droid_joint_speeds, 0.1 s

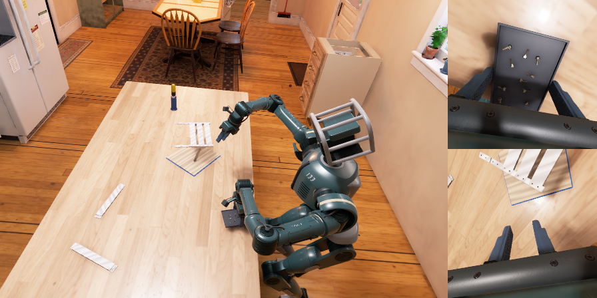R joints 112 54 -88 105 -92 90 -89, 507 -245 239, 41 0 -91, -59 -76 -27, 35. L joints 93 28 -100 110 -90 80 -83, 394 68 28, -1 0 -100, 26 -97 0, 96. Torso joints 256. Base. Camera 536 954 1180, -3 -77 -64, -100 -3 9

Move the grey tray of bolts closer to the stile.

[0.00, 0.00, 0.00, 0.00, 0.00, 0.00, 0.00, 0.68, -0.02, 0.00, -0.01, -0.01, -0.02, -0.01, -0.01, 0.23, 0.000, 0.000, 0.000, 0.00]
